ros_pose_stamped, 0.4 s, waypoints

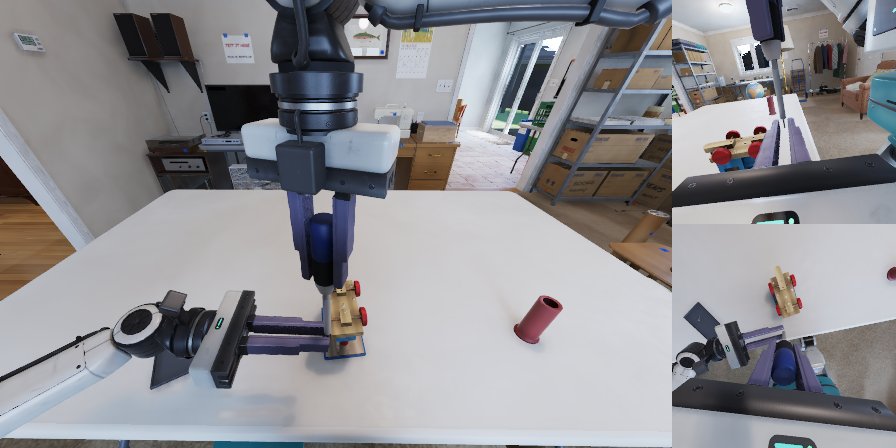R 360 14 298, -1 0 -100, -35 -94 0, 30. L 361 23 154, 3 -99 -11, -100 -3 0, 15. Base. Camera 159 0 495, 84 0 -54, 0 -100 0
right_pose: {position: {x: 0.3595, y: 0.0139, z: 0.2983}, orientation: {x: 0.984, y: -0.180, z: -0.003, w: 0.002}}
right_gripper: {position: 0.0302}
left_pose: {position: {x: 0.3606, y: 0.0230, z: 0.1544}, orientation: {x: 0.534, y: -0.518, z: 0.478, w: 0.467}}
left_gripper: {position: 0.0149}
base: {forward: 0.0000, left: 0.0000, turn_left: 0.000}

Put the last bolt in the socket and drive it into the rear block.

right_pose: {position: {x: 0.3595, y: 0.0138, z: 0.3002}, orientation: {x: 0.984, y: -0.180, z: -0.003, w: 0.002}}
right_gripper: {position: 0.0000}
left_pose: {position: {x: 0.3598, y: 0.0281, z: 0.1545}, orientation: {x: 0.534, y: -0.517, z: 0.479, w: 0.467}}
left_gripper: {position: 0.0154}
base: {forward: -0.0001, left: 0.0000, turn_left: 0.000}
